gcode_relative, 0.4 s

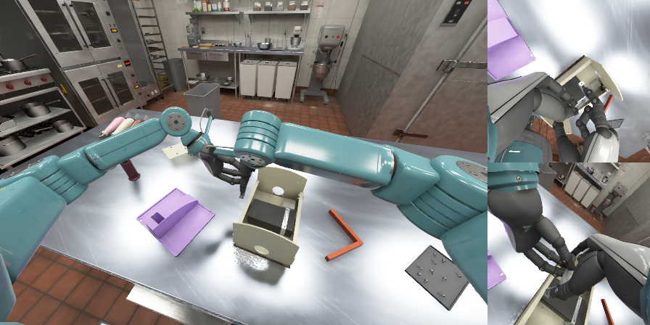R 499 100 198, -3 13 -99, 100 -2 -3, 51, tips 15 2 125, 15 90 125, 6 45 63. L 499 107 206, -1 -97 -23, 0 -23 97, 0, tips 16 -38 124, 22 -51 125, 4 -52 126. Base. Head 16 41. Camera 182 23 532, 73 20 -65, 27 -96 0

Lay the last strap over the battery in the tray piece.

T1 G91 G1 X0.0 Y0.0 Z0.0 A0.0 B0.0 C0.0 S35.8
T2 G91 G1 X0.0 Y0.0 Z0.0 A0.0 B0.0 C0.0 S10.3
T2 M100 (thumb) -0.5 8.3 0.3
T2 M100 (index) 0.8 -9.1 0.2
T2 M100 (middle) -0.1 -8.5 0.2
